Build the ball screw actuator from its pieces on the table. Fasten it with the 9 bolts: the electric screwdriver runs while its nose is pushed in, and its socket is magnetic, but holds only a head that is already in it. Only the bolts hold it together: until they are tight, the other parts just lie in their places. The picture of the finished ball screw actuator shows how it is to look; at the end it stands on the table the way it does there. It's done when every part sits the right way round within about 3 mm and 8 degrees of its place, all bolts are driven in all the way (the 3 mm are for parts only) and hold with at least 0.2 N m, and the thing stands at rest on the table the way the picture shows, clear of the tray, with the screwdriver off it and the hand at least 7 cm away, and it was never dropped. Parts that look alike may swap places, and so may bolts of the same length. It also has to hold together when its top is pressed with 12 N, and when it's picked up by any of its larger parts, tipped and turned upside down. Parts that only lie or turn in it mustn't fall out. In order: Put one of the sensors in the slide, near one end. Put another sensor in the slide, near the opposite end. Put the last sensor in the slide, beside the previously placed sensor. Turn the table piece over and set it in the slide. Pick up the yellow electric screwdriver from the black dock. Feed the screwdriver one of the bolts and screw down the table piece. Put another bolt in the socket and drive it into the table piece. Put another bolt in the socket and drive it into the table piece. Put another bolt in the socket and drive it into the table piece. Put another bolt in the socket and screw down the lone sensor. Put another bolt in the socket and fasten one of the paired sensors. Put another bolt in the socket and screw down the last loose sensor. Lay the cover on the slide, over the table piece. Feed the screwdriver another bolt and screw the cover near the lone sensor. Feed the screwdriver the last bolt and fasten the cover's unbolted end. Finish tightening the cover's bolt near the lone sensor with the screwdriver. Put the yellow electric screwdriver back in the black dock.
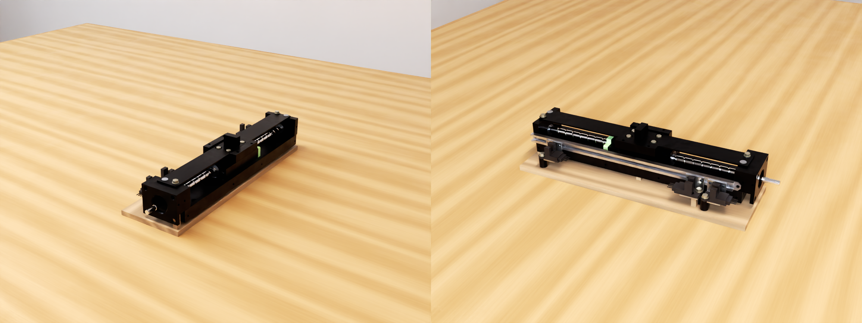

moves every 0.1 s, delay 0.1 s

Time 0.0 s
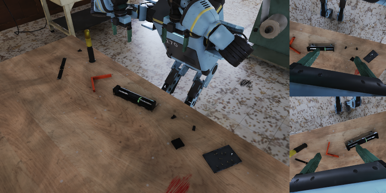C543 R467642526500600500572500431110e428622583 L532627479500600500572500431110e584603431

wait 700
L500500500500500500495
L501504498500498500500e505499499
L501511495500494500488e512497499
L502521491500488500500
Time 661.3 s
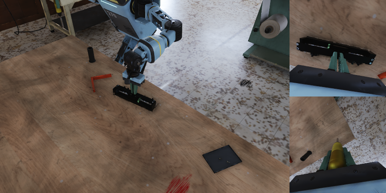C543 R344642638500600500455500589035e328611709 L484699476500600500414500552007e537632530

hold
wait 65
L501502500
L501506500
L501507501
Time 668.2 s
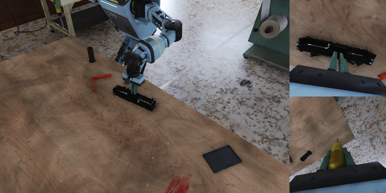C543 R344642638500600500455500589035e328611709 L484699476500600500414500552007e537632530

L501505501
L500504500
L500503499
L500502499
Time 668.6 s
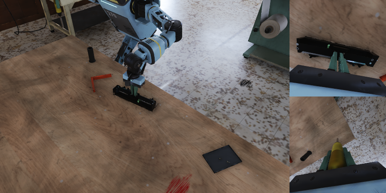C543 R344642638500600500455500589035e328611709 L484702476500600500414500552007e537633530

hold
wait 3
L500502500500501500514
L501501500500501500507
hold
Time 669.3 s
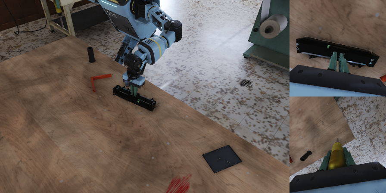C543 R344642638500600500455500589035e328611709 L484702476500600500415500552015e537633530

hold
L500498500
L500493500
L500486500
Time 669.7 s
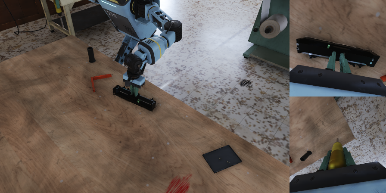C543 R344642638500600500455500589035e328611709 L484702476500600500415500552014e537633530

L500484500
L500486500
L500492501
hold
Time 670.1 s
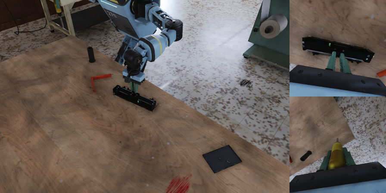C543 R344642638500600500455500589035e328611709 L484696476500600500415500552014e538632531

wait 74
B500502500
B500504500
B500506500
B500508500
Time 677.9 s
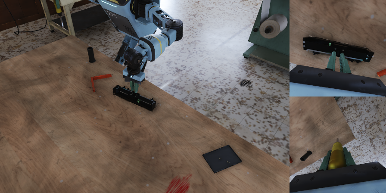C543 R345642637500600500455500589035e328611709 L484695476500600500415500552014e539632530

B500511500
B500512500
B500514500
B500516501
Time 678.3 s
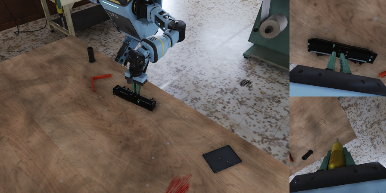C543 R348642634500600500455500589035e332611706 L488695473500600500415500552014e542632527

B500518501
B501519500
B501521500
B500523500
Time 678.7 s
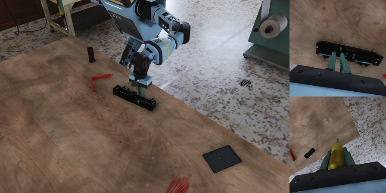C543 R354642629500600500455500589035e337611700 L494695467500600500415500552014e548632522

B500525500
B500526500
B500528501
B500529501
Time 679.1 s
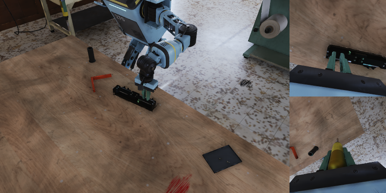C543 R362642621500600500455500589035e345611693 L501695460500600500415500552014e555632515

B500530501
B501532500
B501533500
B500534500
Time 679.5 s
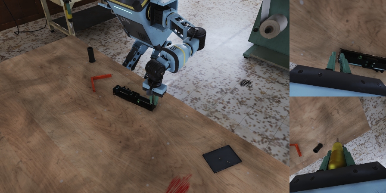C543 R371642612500600500455500589035e355611683 L512695451500600500415500552014e565632505

B500535501
B500536501
B500536501
B501537500
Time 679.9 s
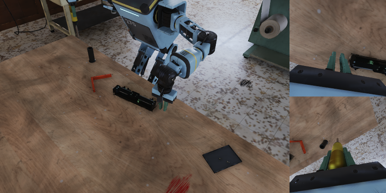C543 R383642601500600500455500589035e366611672 L523695440500600500415500552014e577632495

B501538500
B500539501
B500540501
B500540501
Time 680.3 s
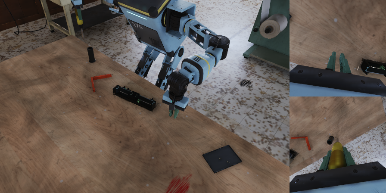C543 R395642589500600500455500589035e378611661 L536695429500600500414500552014e589632484

B500540500
B501540500
B501540501
B500540501
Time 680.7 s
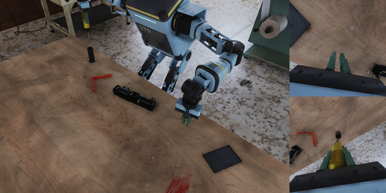C543 R408642577500600500454500589035e391611648 L549695416500600500414500552014e603632471

B500540500
B500539500
B501539501
B501538501
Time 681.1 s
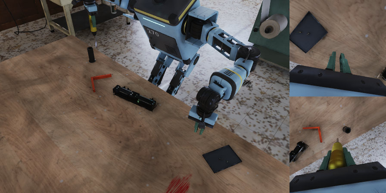C543 R421642564500600500454500589035e404611636 L562695404500600500414500552014e616632460

B500538501
B500537500
B500537500
B500536501
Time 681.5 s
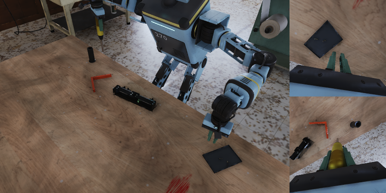C543 R433642553500600500454500589035e416611624 L575695393500600500414500551014e628632448

B501535501
B501534500
B500533500
B500531501
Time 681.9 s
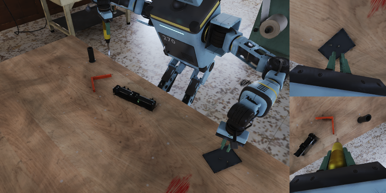C543 R445642542500600500454500589035e427611613 L587695382500600500414500551014e640632438

B500530501
B500529500
B500528500
B501526501
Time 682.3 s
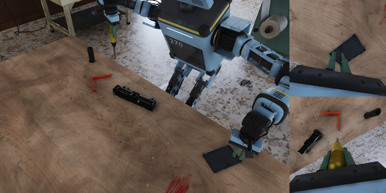C543 R455642532500600500454500589035e437611604 L597695373500600500414500551014e650632429

B501524501
B500522500
B500521500
B500519500
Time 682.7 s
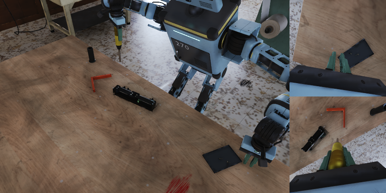C543 R463642525500600500454500589035e445611596 L605695366500600500414500551014e658632421

B500518500
B500516500
B500514500
B500511500
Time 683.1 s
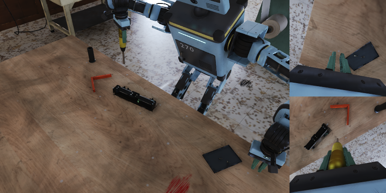C543 R469642519500600500454500589035e451611591 L611695360500600500414500551014e664632416

B500509501
B500508501
B500506500
B500504500
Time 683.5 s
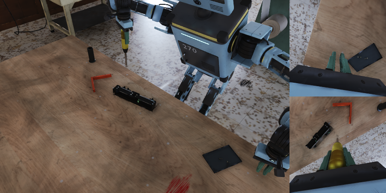C543 R472642516500600500454500589035e454611588 L615695357500600500414500551014e668632413

hold
hold
hold
hold
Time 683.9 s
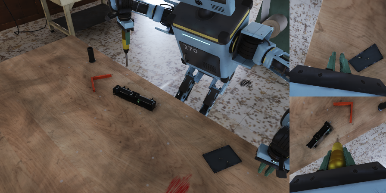C543 R473642516500600500454500589035e455611587 L615695357500600500414500551014e668632412

hold
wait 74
R502499497500499500500 L500496500500499500500
R506499491500498500500 L499488501500497500500
R510499482500496500500 L498484502501490500500
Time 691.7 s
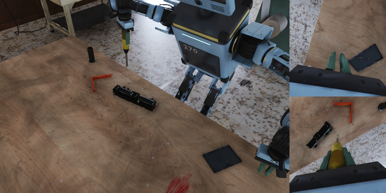C543 R473642515500600500453500588035e455611586 L615695357500600500414500550014e668632412

R514500471500493500500 L497490504503477499500
R518501463500491500500 L496498506504466499500
R522501460500490500500 L494503506504462499500
R524501459499489500500e504490455 L493505507504462499500
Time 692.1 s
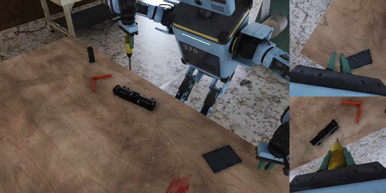C543 R479643504500600500445500583035e454608573 L614690359501600503402500520014e668631412

R524502458499489500500 L492505507504462500500
R522503458499490500500 L492505507504462501500
R521501459500490500500 L492505507504462502500
R521499459500490500500 L492503506503462502500
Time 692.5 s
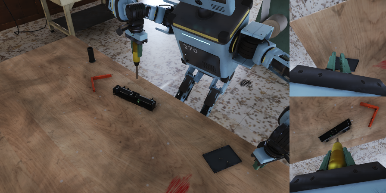C543 R489644485500600500432500573035e456605553 L610693362497600509407501463014e666632411

R521499459499490501500e517494459 L493503506503462503500e506498503
R520499459499490501500 L493504506503462503500
R521499458499490500500 L492504505502462504500
R521500457500490500500 L492505505502462504500
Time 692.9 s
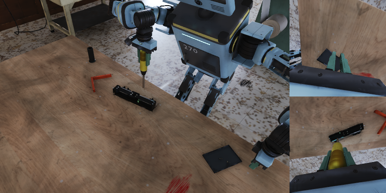C543 R498644467500600500421500562035e464604534 L607694364488599509443500418014e669632413

R521502458500489500500 L492504505502462504500
R521503460499490500500 L492503505501462504500
R520502463499491500500 L492504505500462504500
R516501470499492501500 L493504504499462504500
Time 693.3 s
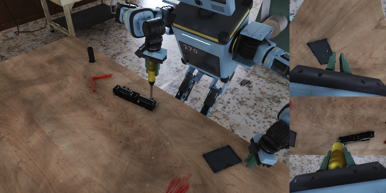C543 R508646448500600500412500548035e475605517 L603696366479598501498500400014e673633415

R511501479499495501500 L495505504499462504500
R506501488500497500500 L495504504499462504503
R502500496 L494504504498462504500
L494504504497462503495
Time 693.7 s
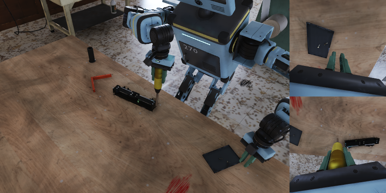C543 R514647438500600500409500540035e484605508 L601698368478596486553500415017e677633418

L495503504497462503500e495498497
L495504504497462503494
L496504504496462502504
R500500500 L496505505496461501490
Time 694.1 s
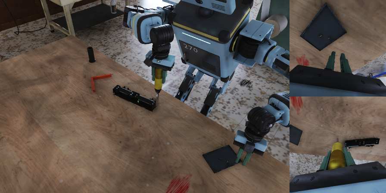C543 R514646438500600500408500540035e484605508 L598700370486594470591500458017e675633417

L496503505496461501500e479502487
L496504505496462500506
L497503505496462499500
L498504506497461499500
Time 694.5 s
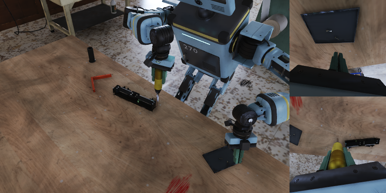C543 R514647438500600500408500540035e484606508 L596702372506592461599500515007e666635411

L498504507497461498500
L498505508497463497500e469504489
L497509508497465497500
L497512507497471498500
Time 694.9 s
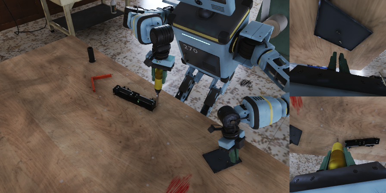C543 R514647438500600500408500540035e484606508 L595704375530590468574499567009e653637406

L498515506499484499500
L500513503500495500500
L500507502
hold
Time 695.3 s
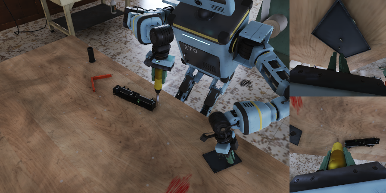C543 R514647438500600500408500540035e484606508 L595709377540588475553500585009e646641405

hold
hold
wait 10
L500503500
L500506500
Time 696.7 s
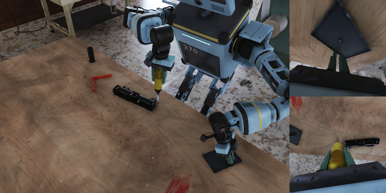C543 R514647438500600500408500540035e484606508 L595710377540588475553500585009e646641405

L500506500
L501505500
L501505500
L501505500
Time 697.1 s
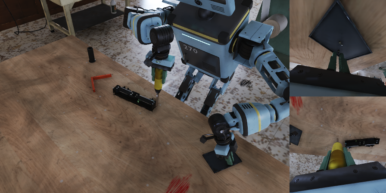C543 R514647438500600500408500540035e484606508 L595712377540588475553500585009e646642405

hold
hold
L500501500500500500491
hold
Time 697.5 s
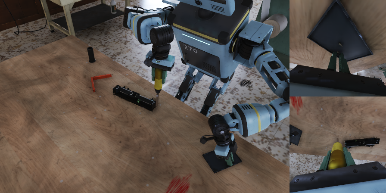C543 R514647438500600500408500540035e484606508 L595713377540588475553500585009e646643405

hold
hold
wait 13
L500498501
L499490502
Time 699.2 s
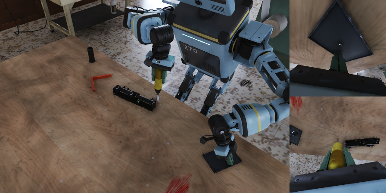C543 R514647438500600500408500540035e484606508 L595713377540588475553500585002e646643405

L493481505501500502500
L478478514503499505500e493491497
Re500497501 L466479523505499508500
L462483528507499510500
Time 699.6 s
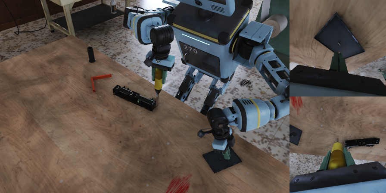C543 R514647438500600500408500540035e484606508 L588706382535591478553500585002e645640404

L462486530507499511500
L460489532508499513500
L456487532510499515500
L455489533511499517500
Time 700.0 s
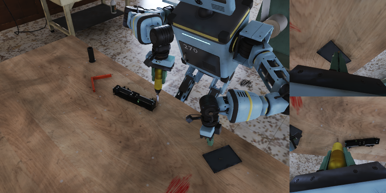C543 R514647438500600500408500540035e484605508 L571699395518598489551500586002e638639403

L454490533512499520500e493503499
L453490534513499522500
L452489534514499524500
L452492533514499525500
